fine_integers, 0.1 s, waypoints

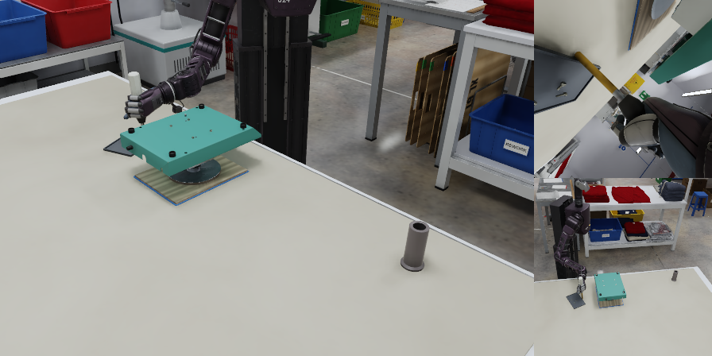R 261 -534 117, -30 -95 -9, 95 -29 -14, 0, tips 29 53 86, 17 31 58, 5 30 58, -8 26 55, -18 25 53. Base. Camera 1664 -489 705, -83 22 -51, 25 97 1
26058,-53391,11657,14578,12296,-14652,0,2941,5337,8636,1683,3079,5797,475,2967,5792,-761,2626,5458,-1802,2516,5251,0,0,0

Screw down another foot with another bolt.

25880,-53594,11694,14399,12397,-14691,0,2875,5617,8533,1770,3874,4895,437,3958,4802,-889,3726,4446,-1806,3399,3934,-9,-1,-1
